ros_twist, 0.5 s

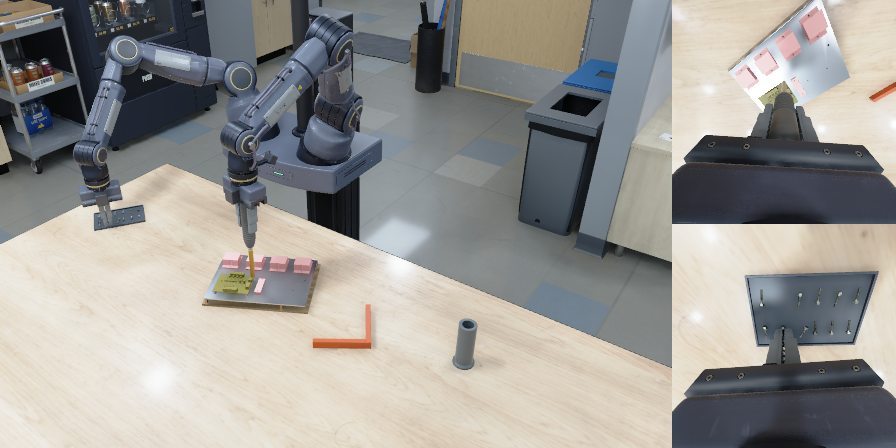R 553 -294 15, 0 0 -100, -86 52 0, 2. L 516 261 192, 2 -1 -100, 18 98 -1, 31. Base. Camera 1390 1195 1007, -67 -51 -54, -60 80 -2

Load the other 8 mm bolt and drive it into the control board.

right_twist: {linear: {x: 0.000, y: 0.000, z: 0.000}, angular: {x: 0.00, y: 0.00, z: 0.00}}
right_gripper: {position: 0.000}
left_twist: {linear: {x: -0.001, y: -0.004, z: -0.001}, angular: {x: 0.00, y: 0.00, z: 0.00}}
left_gripper: {position: 0.000}
cmd_vel: {linear: {x: 0.000, y: 0.000}, angular: {z: 0.000}}
